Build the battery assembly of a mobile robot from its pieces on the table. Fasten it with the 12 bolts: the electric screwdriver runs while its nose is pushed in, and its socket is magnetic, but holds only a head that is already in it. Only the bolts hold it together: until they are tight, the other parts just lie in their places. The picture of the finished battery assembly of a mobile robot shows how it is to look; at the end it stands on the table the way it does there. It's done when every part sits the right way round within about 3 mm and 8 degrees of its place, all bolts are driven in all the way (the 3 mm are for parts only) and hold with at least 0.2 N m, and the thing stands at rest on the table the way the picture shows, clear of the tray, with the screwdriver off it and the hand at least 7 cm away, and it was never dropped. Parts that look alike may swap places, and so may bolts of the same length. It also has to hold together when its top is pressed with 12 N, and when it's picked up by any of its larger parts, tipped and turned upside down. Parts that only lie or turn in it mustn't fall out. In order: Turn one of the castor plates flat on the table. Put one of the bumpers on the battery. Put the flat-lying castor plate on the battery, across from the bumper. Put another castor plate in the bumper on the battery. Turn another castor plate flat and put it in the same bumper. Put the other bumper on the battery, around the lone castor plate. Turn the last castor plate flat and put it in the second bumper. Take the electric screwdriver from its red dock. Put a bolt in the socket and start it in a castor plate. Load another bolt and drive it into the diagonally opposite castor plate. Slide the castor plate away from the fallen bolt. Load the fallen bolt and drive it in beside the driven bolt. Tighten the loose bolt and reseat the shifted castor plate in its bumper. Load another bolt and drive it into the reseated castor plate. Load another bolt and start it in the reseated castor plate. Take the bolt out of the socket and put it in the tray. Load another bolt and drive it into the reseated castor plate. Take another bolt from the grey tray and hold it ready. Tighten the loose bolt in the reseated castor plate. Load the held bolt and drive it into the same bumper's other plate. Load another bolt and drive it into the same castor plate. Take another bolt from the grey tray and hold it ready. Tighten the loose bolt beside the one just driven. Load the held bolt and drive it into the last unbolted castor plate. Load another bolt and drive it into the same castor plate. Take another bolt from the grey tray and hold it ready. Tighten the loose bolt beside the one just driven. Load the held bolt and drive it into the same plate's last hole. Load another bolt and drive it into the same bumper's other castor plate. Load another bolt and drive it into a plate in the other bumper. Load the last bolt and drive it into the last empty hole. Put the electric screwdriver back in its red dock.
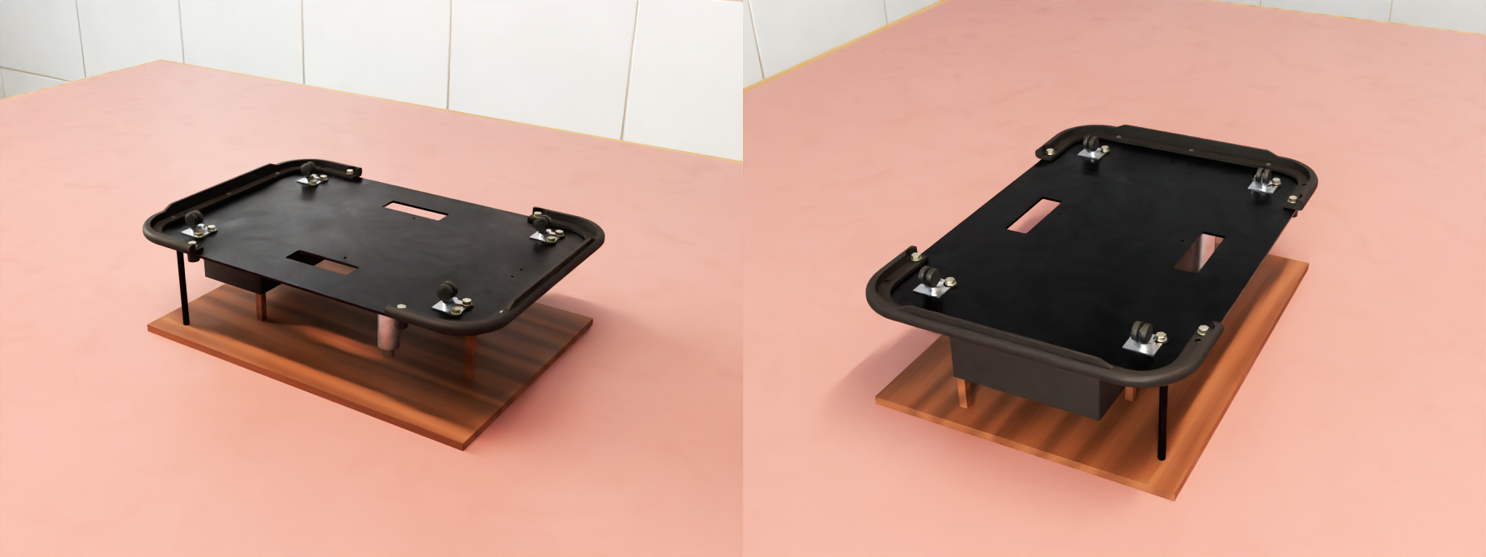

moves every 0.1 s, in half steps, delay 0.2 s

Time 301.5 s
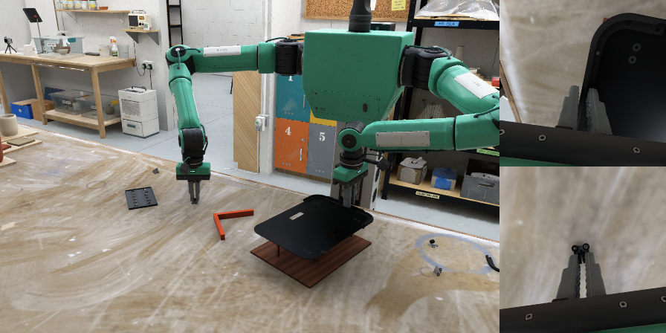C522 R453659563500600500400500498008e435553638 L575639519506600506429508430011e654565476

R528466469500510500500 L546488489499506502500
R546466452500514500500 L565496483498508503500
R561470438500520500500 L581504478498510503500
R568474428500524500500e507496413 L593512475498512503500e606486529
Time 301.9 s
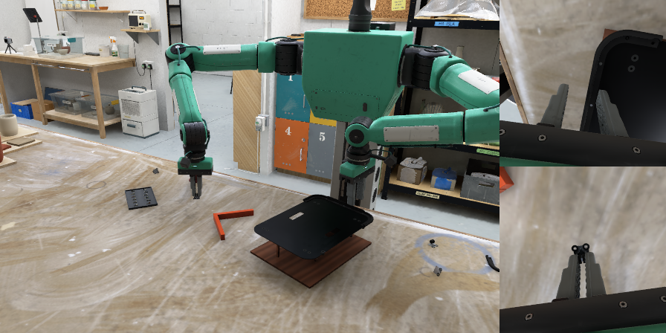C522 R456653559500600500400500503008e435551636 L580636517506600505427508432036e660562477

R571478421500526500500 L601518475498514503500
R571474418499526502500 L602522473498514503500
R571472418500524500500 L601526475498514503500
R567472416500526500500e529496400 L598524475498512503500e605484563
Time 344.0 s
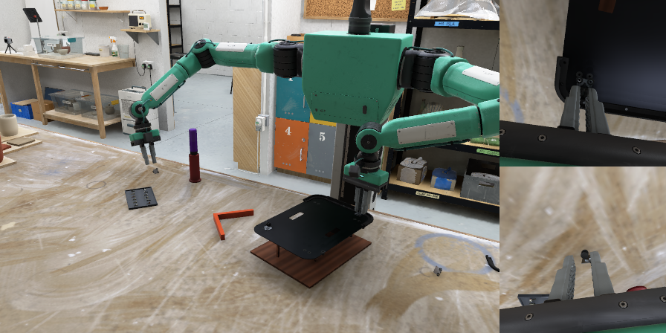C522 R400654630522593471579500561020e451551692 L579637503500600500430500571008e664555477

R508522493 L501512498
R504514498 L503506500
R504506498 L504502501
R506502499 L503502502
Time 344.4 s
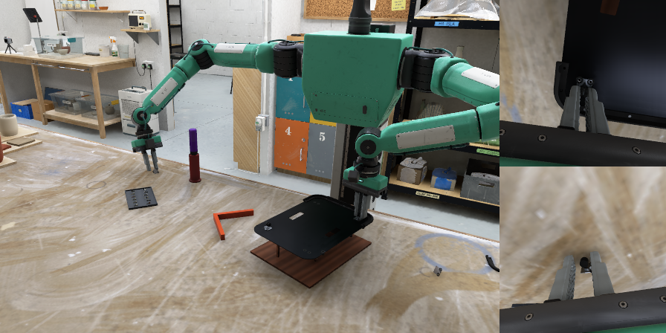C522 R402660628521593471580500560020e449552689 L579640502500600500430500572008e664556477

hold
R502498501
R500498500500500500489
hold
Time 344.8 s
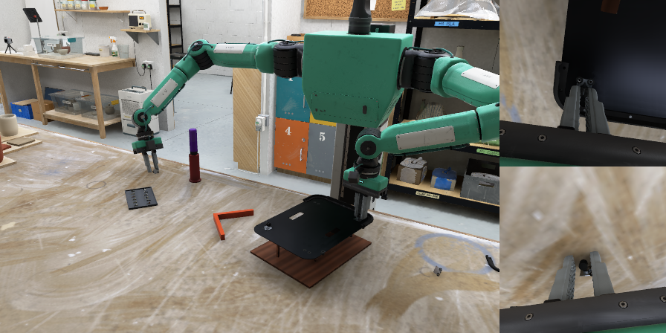C522 R402661628521593471580500560020e449552688 L579641503500600500430500572008e664557477

hold
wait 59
R503494500 L503498502
R503488500 L503496502
R504476498500494503500 L503496502
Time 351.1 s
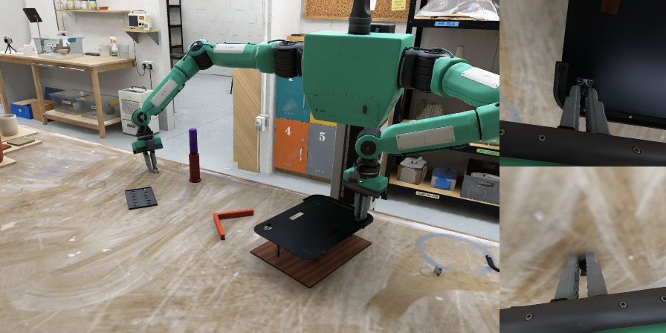C522 R402661627522593471580500560010e449552688 L579641503500600500430500572008e664557477

R508464496502486504500
R515454494504476508500
R519450491504464511500 L503502500
R522446487506454512500
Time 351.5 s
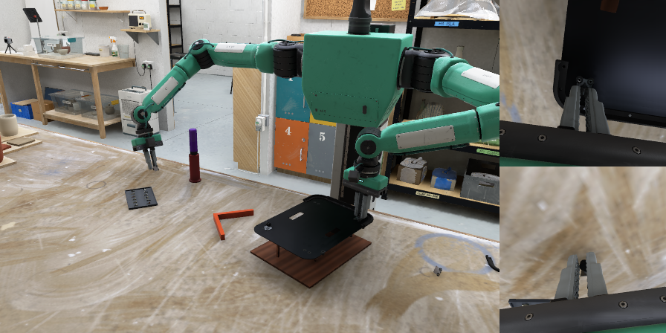C522 R402657627521594473577501564010e450552690 L579640503500600500430500571008e664557477

R523446482508446516500
R524446481509440519500 L502500501
R525446479509438519500
R525444479509440519500e504504505
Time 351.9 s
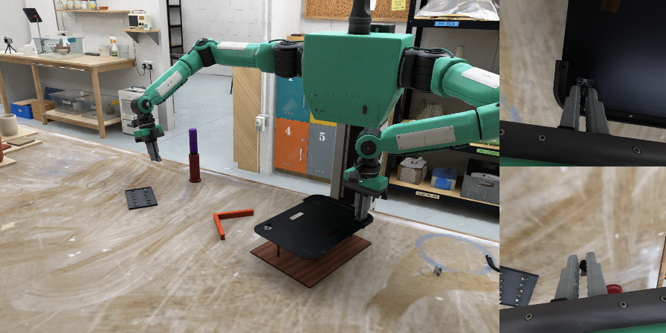C522 R407646624519597484551504586010e453550694 L580641503500600500430500572008e664557477

R524444478507440518500
R522444477504440518500
R521444475500440517500
R521444471497440518500
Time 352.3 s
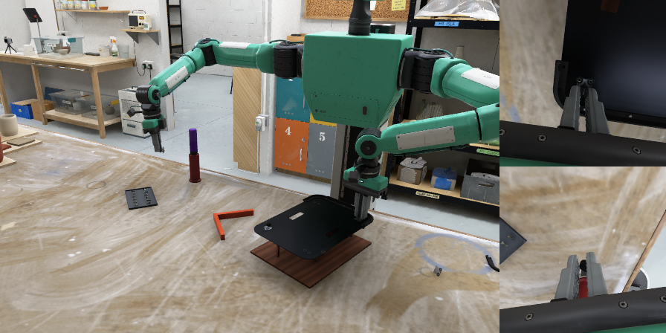C522 R411634619509600497507502600010e454551696 L579641503500600500430500571008e664557477

R523444469496440519500e509506512
R527452467491440518500 Le496496499
R531458465490440517500e509504512
R534470461489442514500
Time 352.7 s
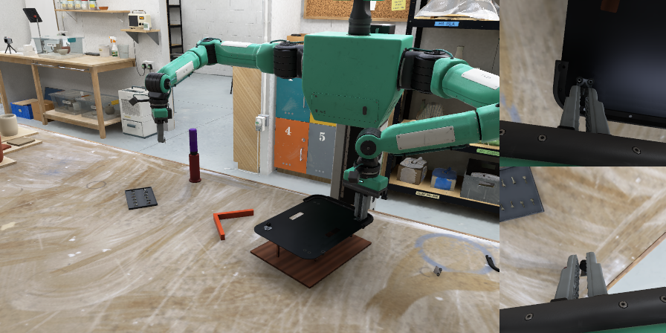C522 R416622613496600497462501592010e456550698 L579641503500600500430500572008e664557477

R539484457488440513500
R544490451484440511500
R548494448482440507500
R552496446481438506500
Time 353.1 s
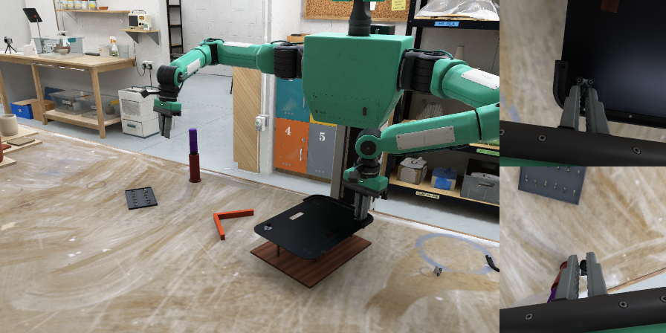C522 R423616604488598485425501566010e458551701 L579641503500600500430500572008e664557477

R552496449479440505500
R554496450479440502500e496508495
R553496452479440502500 Le496496499
R554496453479438502500
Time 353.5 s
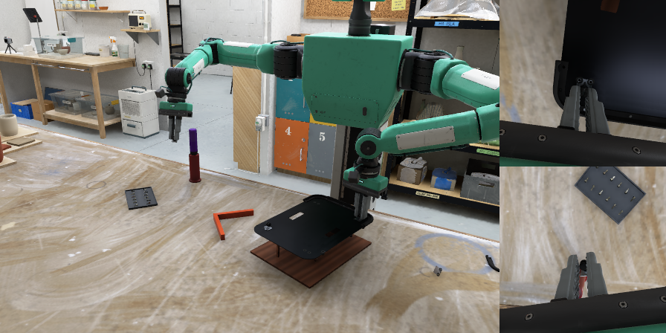C522 R433615593494594467403503525010e458550701 L579641503500600500430500571008e664557477

R553496455480440500500
R553498455480440497500
R551500455481440496500
R550506460482440494500
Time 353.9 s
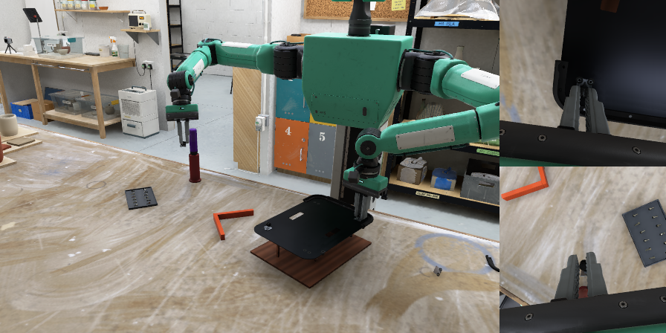C522 R444615583512588454402502479010e456551698 L579641503500600500430500572008e664556477

R551514465483440490500
R549524471485440486500e462498434
R546532475486440485500
R543542479489440484500e458500409
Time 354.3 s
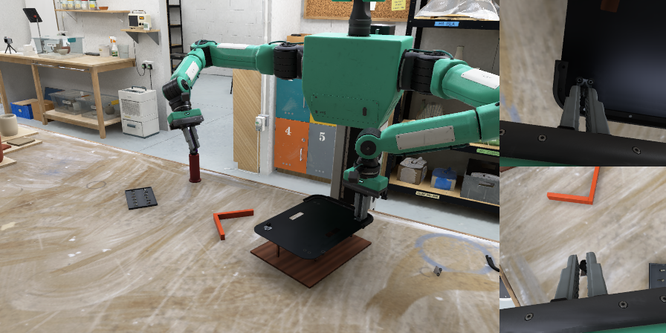C522 R455617574538580454421501438010e449552689 L579641503500600500430500572008e664556477

R537548483489438484500 Le500508500
R533548482490440483500e463514388
R533550482494440481500 Le502508501
R531546481497440483500e474520367
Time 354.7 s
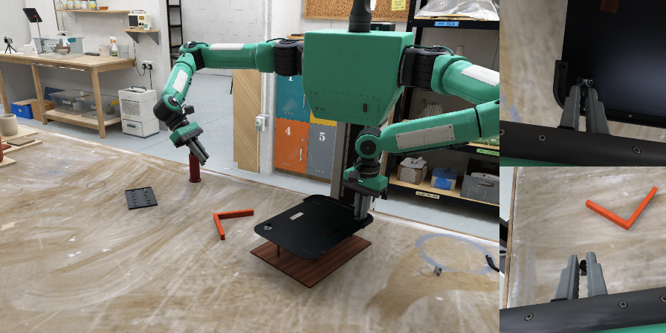C522 R464626569564571471457502410010e441553671 L579641503500600500430500572008e663555477

R534552488501440481500
R523528489501458488500
hold
R503498502500498500500
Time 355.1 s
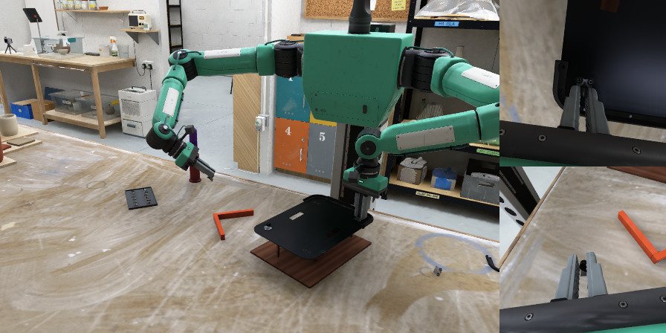C522 R470637565580559503502503400010e436559644 L579641503500600500430500572008e664557477

hold
hold
hold
hold
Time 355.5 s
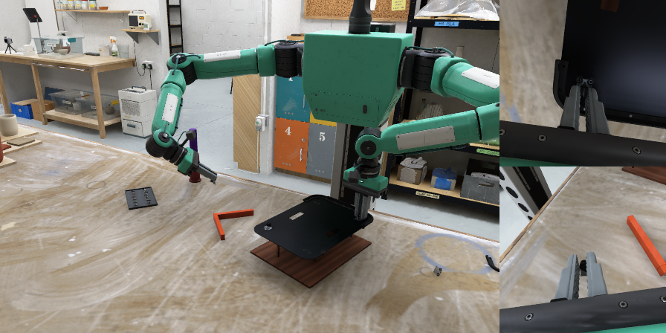C522 R471639564581558509509503400010e436560640 L580641503500600500430500572008e664557477

hold
hold
R507510498501486496500
R518530493501462488500
R524544488503446482500e514542376
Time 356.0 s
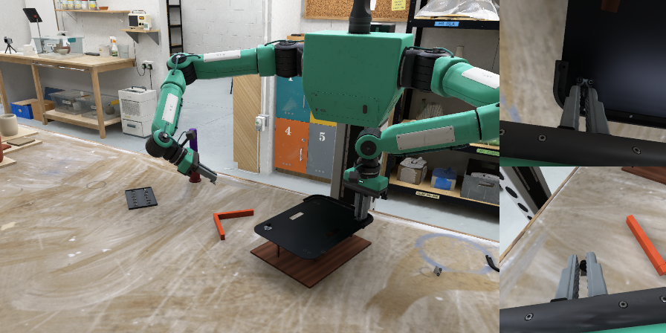C522 R471639564581558509509503400010e436560640 L580641503500600500430500571008e664557477

R524548488506442482500
R522544491505446484500
R516538495502458487500
R511532496502470491500
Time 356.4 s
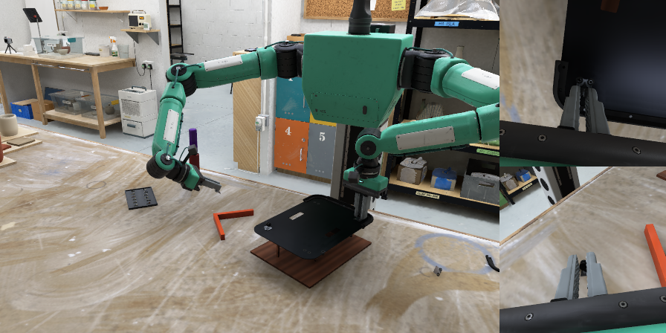C522 R475648562579548539543503410010e439568618 L579641503500600500430500572008e664557477

R507528498501480496500
R506522499500490497500
R503516500500496500500
R498508499
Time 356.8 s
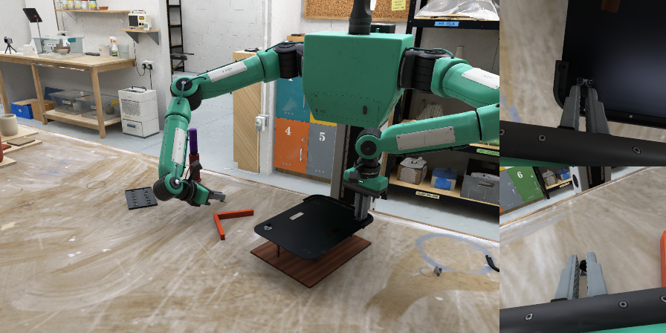C522 R477655561571541558563500423010e445576603 L580641503500600500430500572008e664557477

R498508499
R500506500
R500504500
R500504500
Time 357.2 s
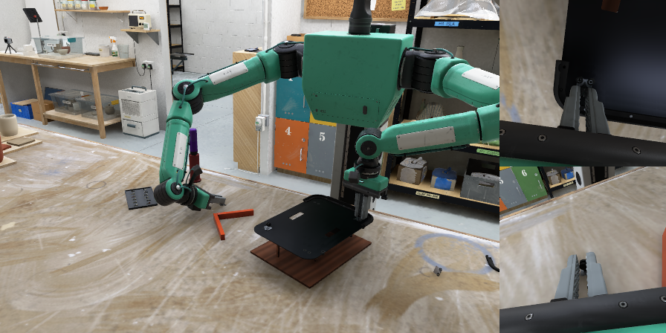C522 R477658560570541559565500424010e446578601 L580641503500600500430500571008e664557477

R500504500
hold
hold
hold
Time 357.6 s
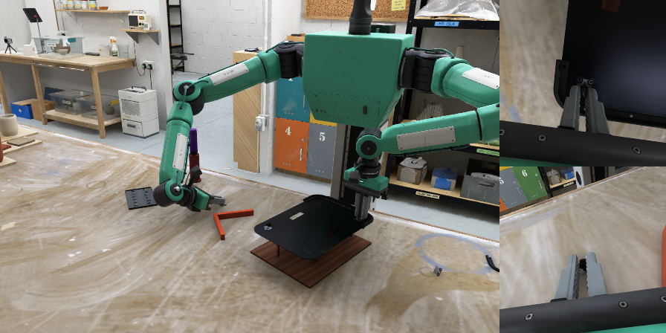C522 R477658560570540559565500424010e446579600 L580641503500600500430500572008e664557477

hold
hold
hold
hold
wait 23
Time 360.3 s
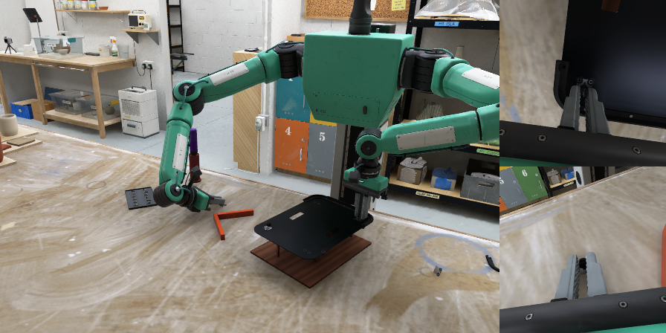C522 R477658560570540559565500424010e447579600 L580641503500600500430500572008e664557477

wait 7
R500502500499500502512
hold
hold
hold
R502496504 L502498501
R502492504 L500496503
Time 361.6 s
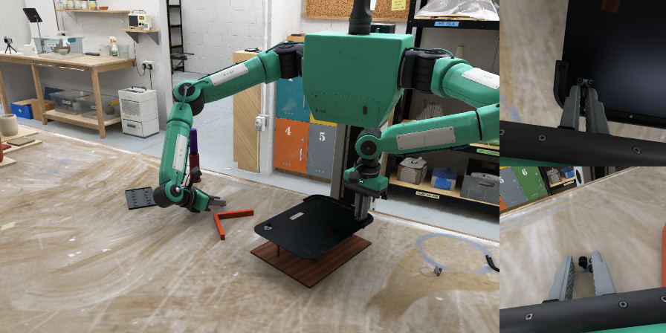C522 R477659559569541559565500424022e447579600 L580641503500600500430500572008e664557477

R500490503499504502500
R502486501498508503500
R504484501494514508504
R506484499492520514500e479470535
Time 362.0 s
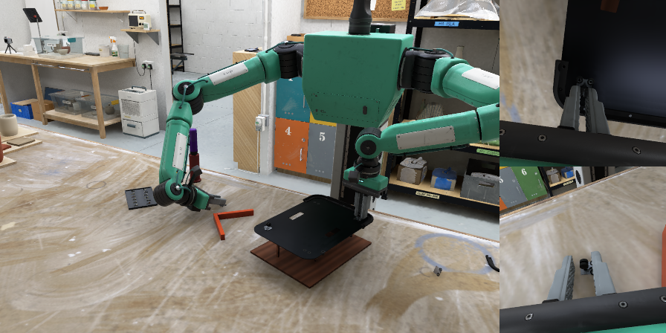C522 R477658560570541558564500423022e446578601 L579641503500600500430500571008e664557477

R506486499490528520500 L502500501
R505490496488536523500
R504494495487544528500
R504496495488548533500
